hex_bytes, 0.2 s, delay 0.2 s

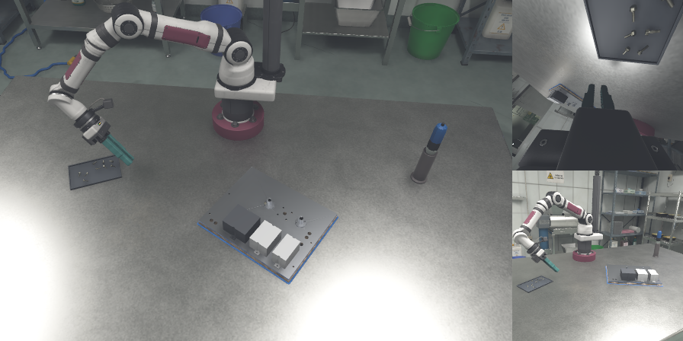R -370 909 830, 62 74 -25, -3 34 94, 11. Camera 965, 0 76 65, 100 0 0

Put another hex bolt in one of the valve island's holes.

9428056EF9087B8ADDDC2
